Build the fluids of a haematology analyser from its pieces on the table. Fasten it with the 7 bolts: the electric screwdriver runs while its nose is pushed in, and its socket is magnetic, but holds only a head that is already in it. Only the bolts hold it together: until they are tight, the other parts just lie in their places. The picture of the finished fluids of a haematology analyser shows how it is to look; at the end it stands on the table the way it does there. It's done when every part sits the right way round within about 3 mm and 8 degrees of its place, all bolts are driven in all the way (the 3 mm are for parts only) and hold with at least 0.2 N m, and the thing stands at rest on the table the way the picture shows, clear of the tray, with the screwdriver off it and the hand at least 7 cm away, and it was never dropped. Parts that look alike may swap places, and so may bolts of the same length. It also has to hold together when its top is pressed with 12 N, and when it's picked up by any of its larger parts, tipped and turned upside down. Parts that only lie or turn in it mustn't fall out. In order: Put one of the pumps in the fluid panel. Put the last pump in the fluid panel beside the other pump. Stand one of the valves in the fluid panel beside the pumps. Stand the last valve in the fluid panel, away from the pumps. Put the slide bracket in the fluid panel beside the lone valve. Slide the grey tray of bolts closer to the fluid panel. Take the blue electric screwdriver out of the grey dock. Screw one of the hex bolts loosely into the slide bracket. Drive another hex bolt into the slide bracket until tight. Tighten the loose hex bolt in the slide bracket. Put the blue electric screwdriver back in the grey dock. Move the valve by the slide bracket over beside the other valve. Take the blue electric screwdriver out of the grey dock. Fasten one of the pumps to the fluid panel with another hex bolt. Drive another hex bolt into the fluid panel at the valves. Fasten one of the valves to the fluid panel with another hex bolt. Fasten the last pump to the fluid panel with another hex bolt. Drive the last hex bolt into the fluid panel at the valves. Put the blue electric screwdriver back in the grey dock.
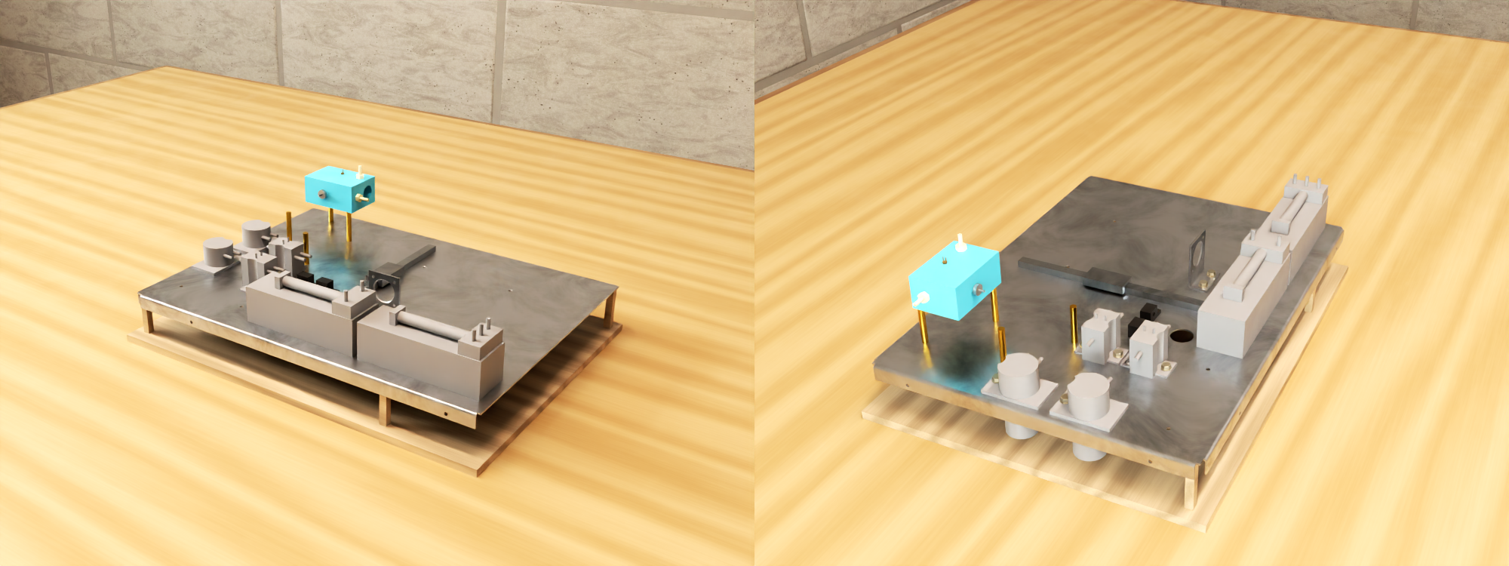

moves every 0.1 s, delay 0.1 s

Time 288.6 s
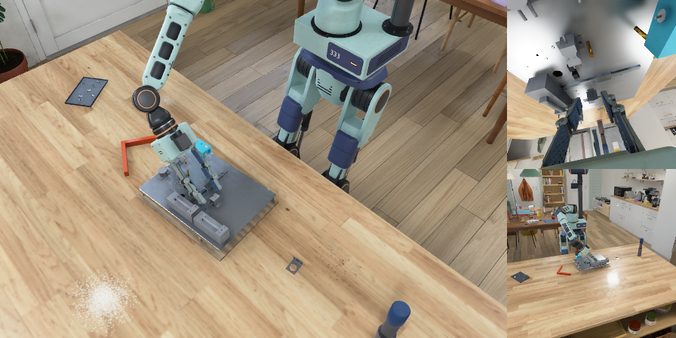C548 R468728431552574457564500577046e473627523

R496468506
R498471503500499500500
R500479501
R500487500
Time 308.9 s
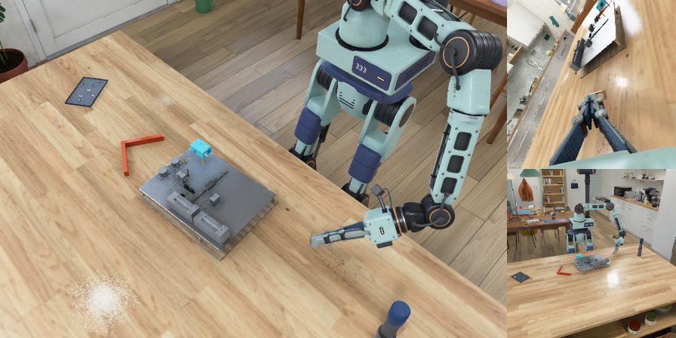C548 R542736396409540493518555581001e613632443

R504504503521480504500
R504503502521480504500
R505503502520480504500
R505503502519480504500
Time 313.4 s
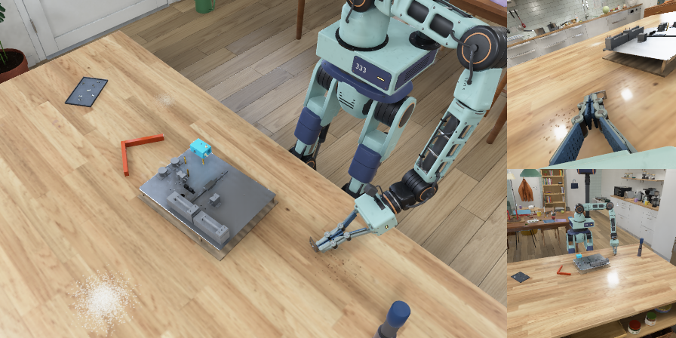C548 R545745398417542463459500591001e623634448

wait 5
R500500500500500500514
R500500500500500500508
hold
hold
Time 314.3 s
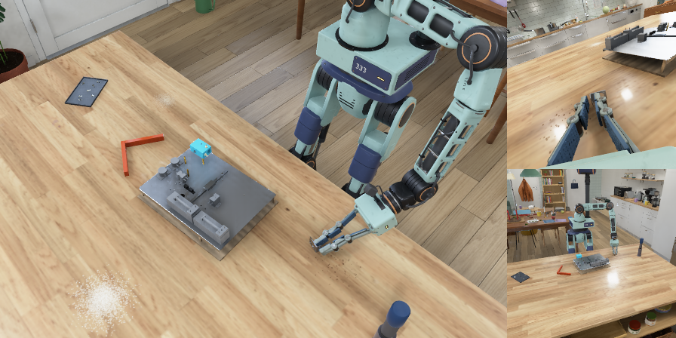C548 R545745398417542463459500591014e623634448

hold
hold
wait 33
R502499501
R506497503
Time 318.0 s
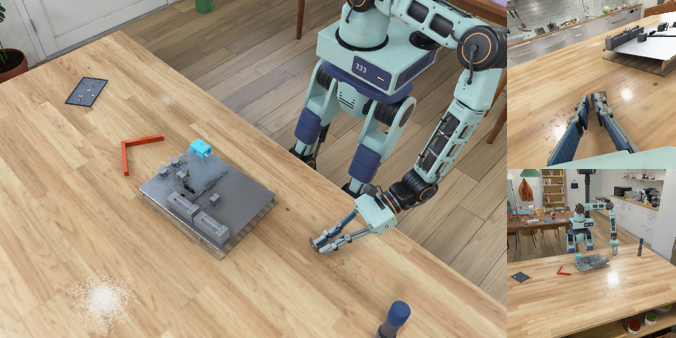C548 R545745398417541463459500591014e623633448

R512493506
R518489507
R520484510499504499500
R520480512498510498505
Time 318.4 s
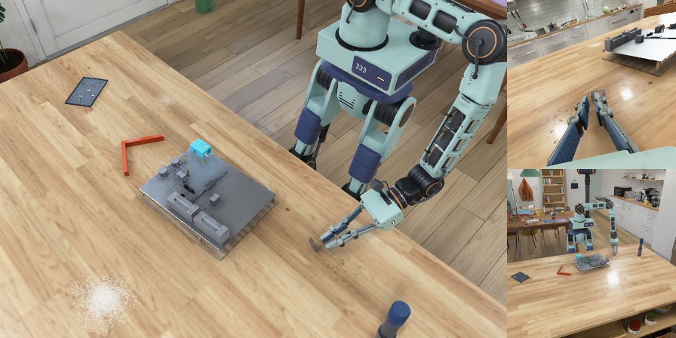C548 R551741400417542463460500592014e626628451

R512484510498517497500
R501490506497525495503
R494494504496529494500
R493495503496529495500
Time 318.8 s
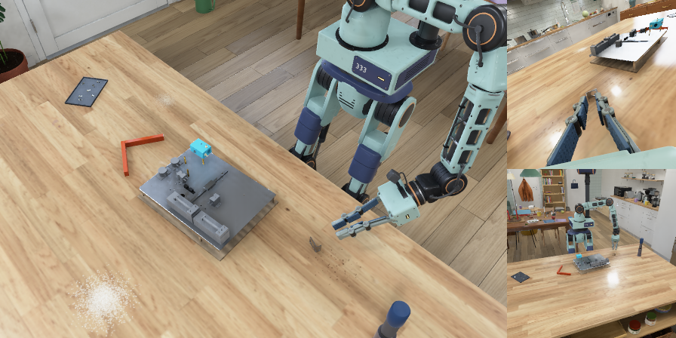C548 R556735404413545482482505598017e620622449

R494495504496529495500
R493496504496529495503
R493496503496529495500
R493497503496529495505
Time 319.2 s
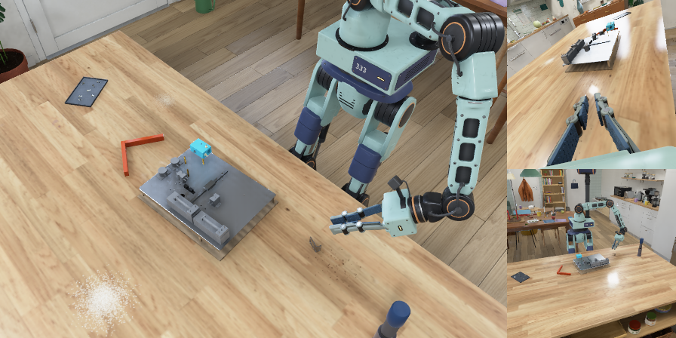C548 R553733406416552517526511596017e606624442

R494496504495528496500
R495497504495528497500
R495497504496529497500
R494498504496529496503
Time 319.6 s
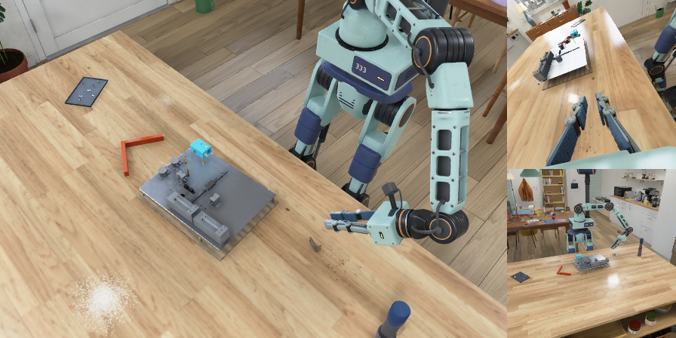C548 R551731407437560549569514571022e589631437

R495497503496529497500
R495497503496528497500
R495498503496528497500
R495498504496529498500
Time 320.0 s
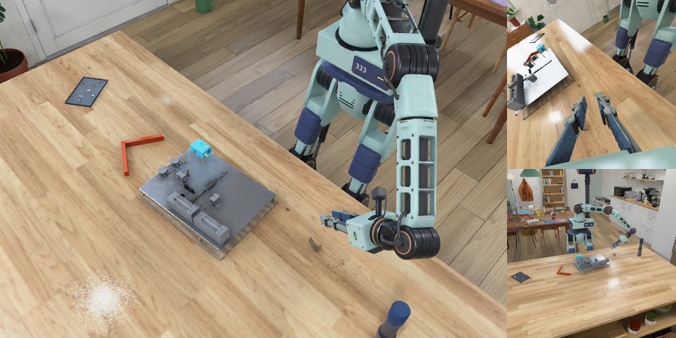C548 R549730408466566567593513535025e574638435

R495499504496529498503
R496499503497529498504
R495498503497529498500
R495499503497529498500
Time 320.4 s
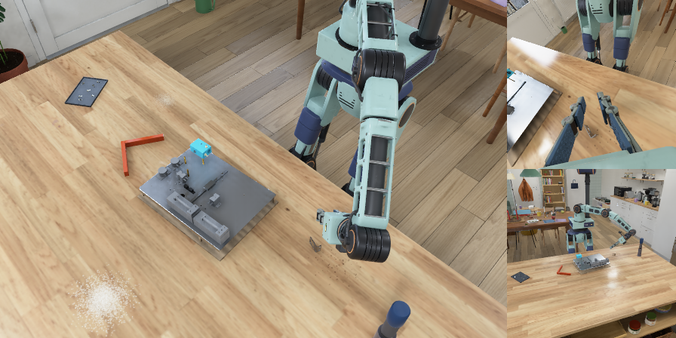C548 R547729410499570572599511491029e560641437

R495498502496528498500
R495499502497529498503
R495498501497529498500
R496499501497529499500
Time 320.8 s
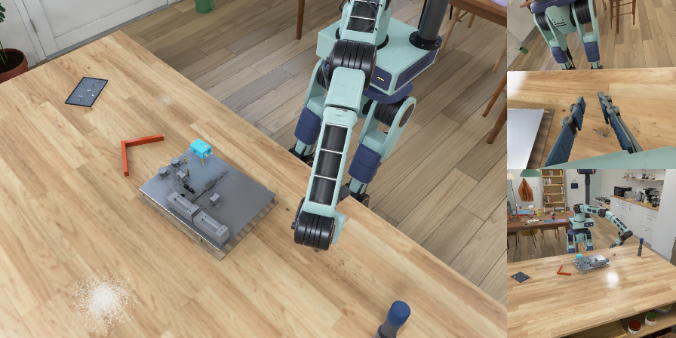C548 R545728411531572562586507449032e546634441

R496499501497529499500
R495499501497529498503
R494499501497529498500
R495499501498529499500
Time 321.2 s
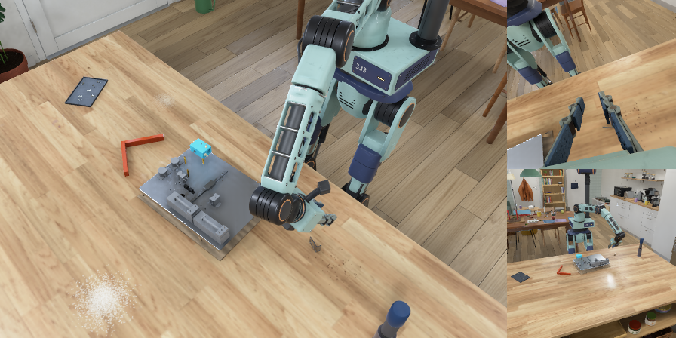C548 R543728411555574539556503417036e534623448

R495500501498529499500
R494500501498529499500
R493500501498529498503
R493500500498529498500
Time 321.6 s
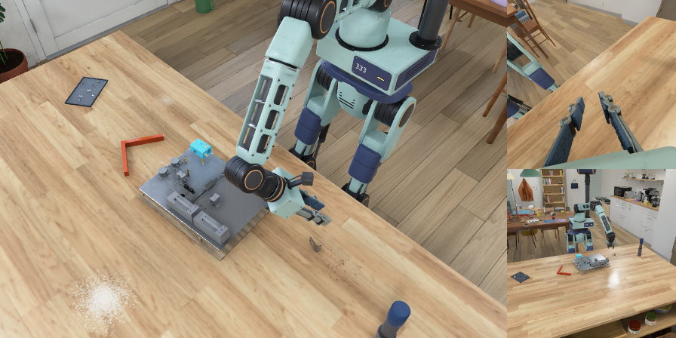C548 R541728411567573510514500401038e524612457

R494501501498529499500
R495501501499529499500
R494501501499529498500
R493501501499528498500
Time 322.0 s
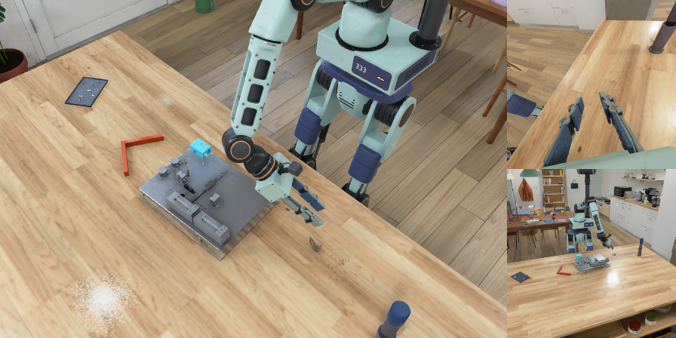C548 R538728411566572478470498405038e517604467

R493502501498528498500
R493502501498529498500
R493502502499529498500e481494530
R493502501499528498500
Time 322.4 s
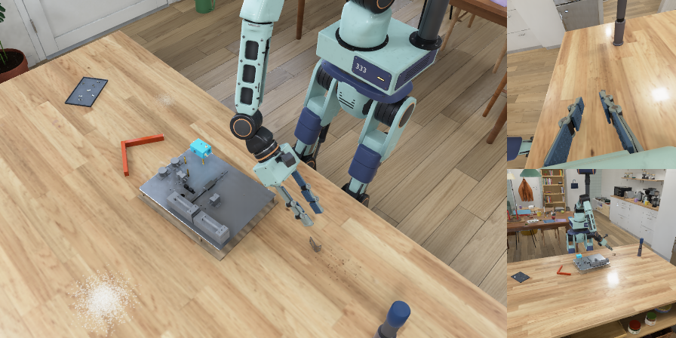C548 R535729411552569450432498426038e509600480

R494504501499524498500
R495504502499521498500e483508525
R497503501499515499500
R498502501500509499500
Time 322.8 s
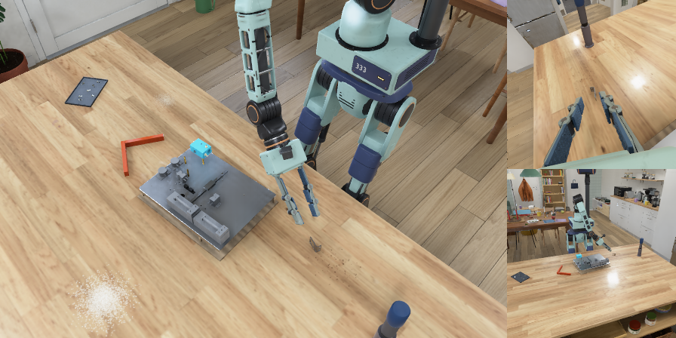C548 R533730412534567435411500453038e502602490

R498502500500505500500
R499501500
hold
hold
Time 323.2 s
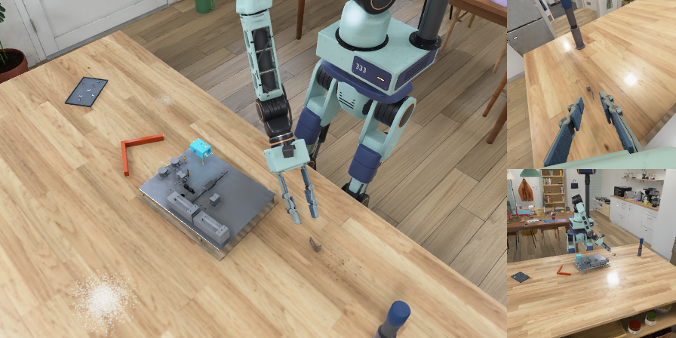C548 R532731412530567433409500459038e502602490

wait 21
R500500500500500500494
R501503498
R502506495500500499483
R504511491
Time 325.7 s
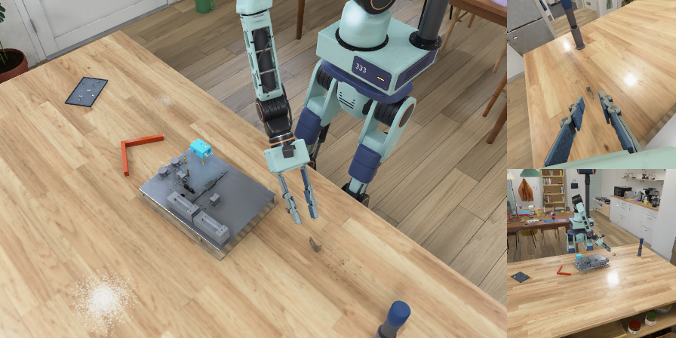C548 R533732412530567433409500459028e502604489

R505514489500500500494
R506516489
R505515490
R504513490501500500500
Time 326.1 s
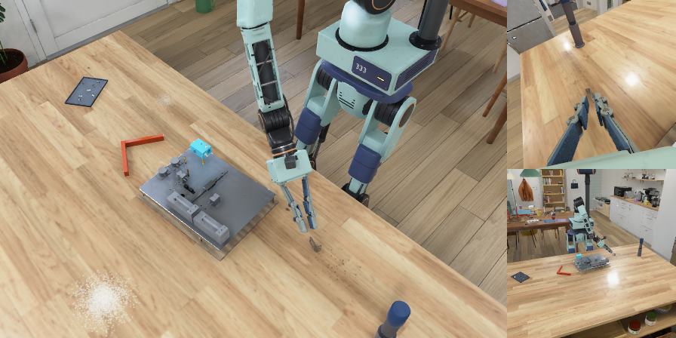C548 R535737408531567433409501459015e501609485

R504511492501500500496
R503508493
R502506496
R501504498
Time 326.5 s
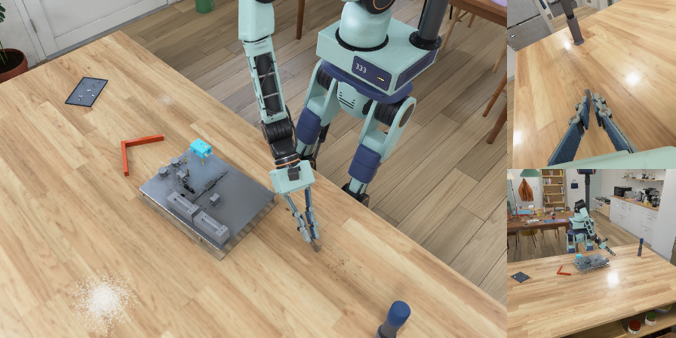C548 R536742404531568433409501459011e502614480

Re498503502
hold
R500499500500500500489
hold
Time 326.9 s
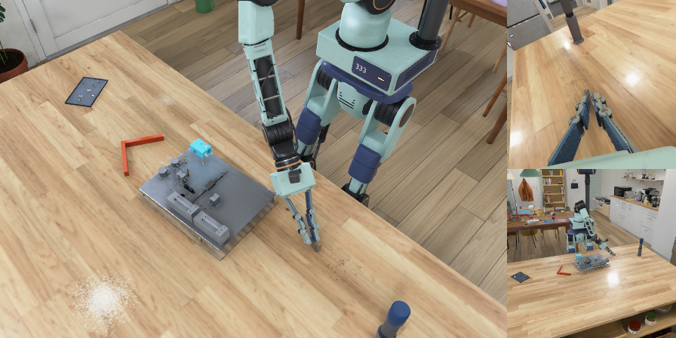C548 R537743403531568433409501459011e502615481

hold
hold
hold
hold
